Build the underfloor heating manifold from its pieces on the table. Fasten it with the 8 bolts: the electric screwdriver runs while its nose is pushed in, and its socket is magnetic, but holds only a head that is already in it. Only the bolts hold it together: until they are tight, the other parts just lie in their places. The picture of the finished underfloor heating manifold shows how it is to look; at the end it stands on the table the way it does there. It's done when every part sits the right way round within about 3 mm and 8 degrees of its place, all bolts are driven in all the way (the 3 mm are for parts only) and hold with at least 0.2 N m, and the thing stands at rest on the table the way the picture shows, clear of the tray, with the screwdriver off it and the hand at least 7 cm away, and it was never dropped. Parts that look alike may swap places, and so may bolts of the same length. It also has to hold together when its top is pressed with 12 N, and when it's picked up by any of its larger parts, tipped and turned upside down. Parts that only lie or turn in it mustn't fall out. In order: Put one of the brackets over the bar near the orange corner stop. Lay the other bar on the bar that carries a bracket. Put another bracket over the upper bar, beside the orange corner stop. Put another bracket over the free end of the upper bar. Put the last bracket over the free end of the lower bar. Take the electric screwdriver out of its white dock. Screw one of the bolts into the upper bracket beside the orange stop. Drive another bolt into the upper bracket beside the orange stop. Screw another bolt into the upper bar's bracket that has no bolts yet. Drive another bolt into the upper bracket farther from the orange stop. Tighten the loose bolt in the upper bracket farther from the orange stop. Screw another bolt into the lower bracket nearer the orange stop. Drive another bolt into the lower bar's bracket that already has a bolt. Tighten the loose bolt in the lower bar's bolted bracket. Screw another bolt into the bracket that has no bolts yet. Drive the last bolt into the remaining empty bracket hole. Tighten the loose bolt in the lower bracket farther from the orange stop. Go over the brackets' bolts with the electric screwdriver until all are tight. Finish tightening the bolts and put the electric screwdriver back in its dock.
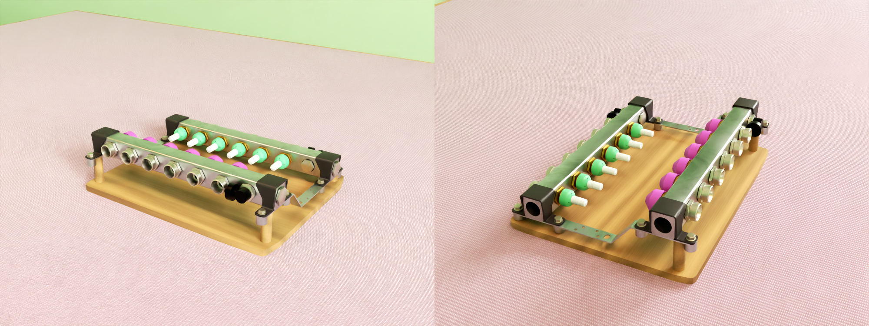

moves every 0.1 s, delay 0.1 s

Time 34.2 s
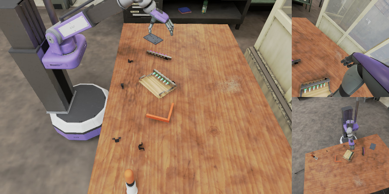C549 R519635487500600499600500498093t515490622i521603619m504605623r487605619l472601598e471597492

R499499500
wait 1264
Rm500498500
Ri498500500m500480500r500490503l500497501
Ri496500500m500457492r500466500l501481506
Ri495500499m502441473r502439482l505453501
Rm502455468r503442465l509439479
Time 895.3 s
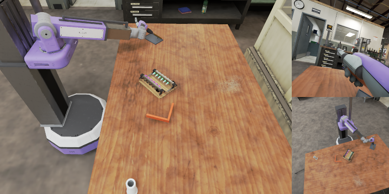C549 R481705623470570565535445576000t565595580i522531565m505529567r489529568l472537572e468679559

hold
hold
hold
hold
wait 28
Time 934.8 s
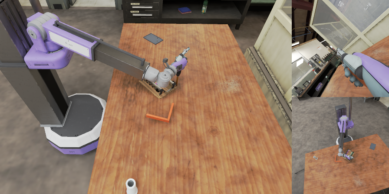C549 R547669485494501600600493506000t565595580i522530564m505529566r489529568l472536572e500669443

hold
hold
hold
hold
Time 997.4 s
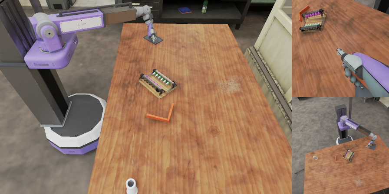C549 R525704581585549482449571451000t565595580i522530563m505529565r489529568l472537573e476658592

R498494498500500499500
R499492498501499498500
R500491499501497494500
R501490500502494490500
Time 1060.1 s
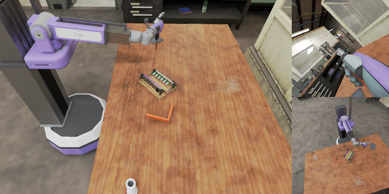C549 R514657570474505596596497526000t564595580i522530563m505528564r489529568l472537572e476656515

R504500554
R504500552499500500500
R503503550
R502505549
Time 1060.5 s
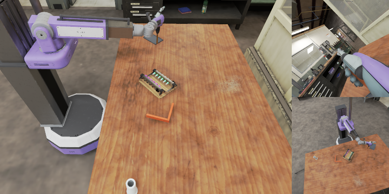C549 R516657593473505596596497527000t564595580i522530563m505528564r489529568l472537572e479656533

R502507550
R502509547499500500500
R501513536
R500515523
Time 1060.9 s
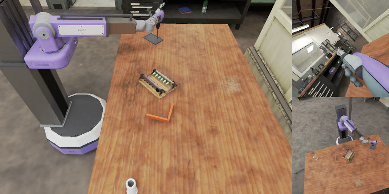C549 R517661613472505596596497528000t564595580i522530563m505528564r489529568l472537572e481660549

R500514511
R500511504
R500506500
hold
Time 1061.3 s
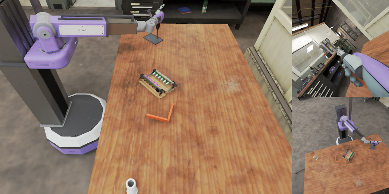C549 R517667617473505596596497527000t564595580i522530563m505528564r489529568l472537572e481665552

R499499499499500499500
hold
hold
hold
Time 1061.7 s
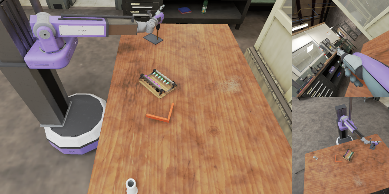C549 R517667617473505596596497527000t564595580i522530563m505528564r489529568l472537572e481665552

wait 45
R498499499
R498501498
R498503498
R498504497
R498503498
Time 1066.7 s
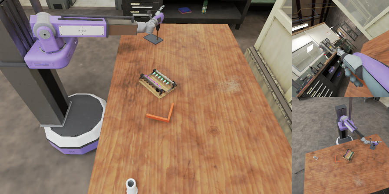C549 R517669617473505596596497527000t564595580i522530563m505528564r489529568l472537572e481666552

R499502499
hold
R499499499
hold
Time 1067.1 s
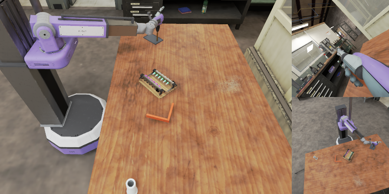C549 R517670617473506596596497527000t564595580i522530563m505528564r489529568l472537572e481667552

hold
hold
hold
hold
R497498502500498500500
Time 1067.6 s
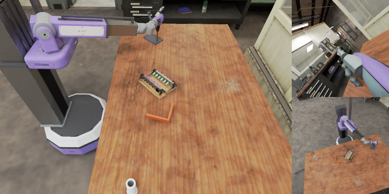C549 R517670617473506596596497527000t564595580i522530563m505528564r489529568l472537572e481667552

R494499506500495500500
R491499511499492500500
R488498513499489500500
R487498514500488500500
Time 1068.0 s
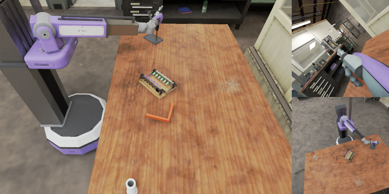C549 R513670621463506593593497537000t564595580i522530563m505528564r489529568l472537572e483667555

R487498514501487500500
R487498514500487500500
R487499514500487500500
R487499513500488500500
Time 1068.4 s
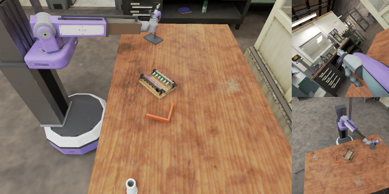C549 R508670627447506585585497553000t564595580i522530563m505528564r489529568l472537572e488667560

R487498513500488500500
R487498513500488500500
R488499513500487499500
R488499512500487499500
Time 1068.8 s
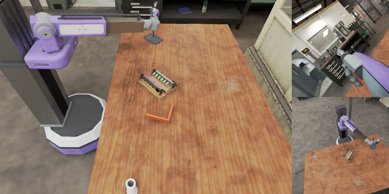C549 R502670632434506574574497567000t564595580i522530563m505528564r489529568l472537572e492667566

R488498513500487500500
R489498512500489500500
R490498510501490500500
R493498508501493500500
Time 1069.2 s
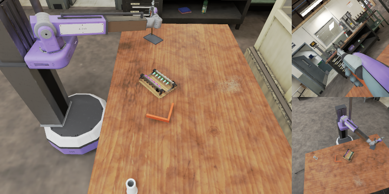C549 R497670637422506563563497578000t564595580i522530563m505528564r489529568l472537572e497667572

R495498507
R497498506
R498499505
hold
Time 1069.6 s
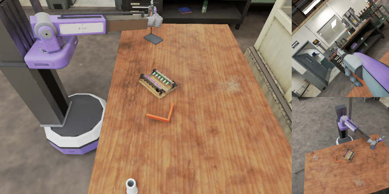C549 R496670640421506561560497580000t564595580i522530563m505528564r489529568l472537572e497667576

hold
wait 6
R499498499
hold
R499497498
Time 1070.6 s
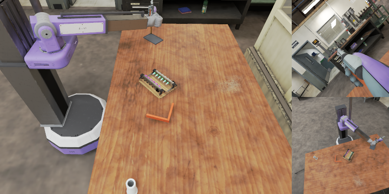C549 R496670640421506561561498579000t564595580i522530563m505528564r489529568l472537572e497667576

R499495498
R498493498500499499500
R495492499500499497500
R489493500499498494500
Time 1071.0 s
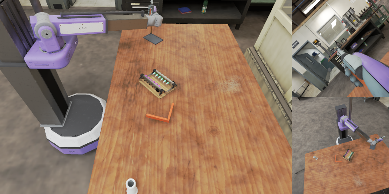C549 R496669639420507560560497580000t564595580i522530563m505528564r489529568l472537572e497666576

R480498503497497489500
R473502504496496485500
R469505504495495483500
R468507503495494482500
